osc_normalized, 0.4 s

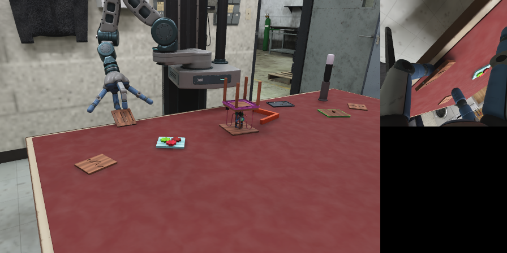R 257 -363 815, 62 16 -77, 74 20 64, 53, tips 0 -36 157, 124 0 138, 0 36 157, -124 0 138. Base. Camera 1402 -403 1169, -90 25 -36, 26 96 2

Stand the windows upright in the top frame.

[0.000, 0.000, 0.000, 0.000, 0.000, 0.000, 0.52, 0.000, 0.038, 0.000, 0.000, 0.000, 0.000, 0.000, -0.036, 0.000, 0.000, 0.000, 0.000, 0.000, 0.000, 0.000]
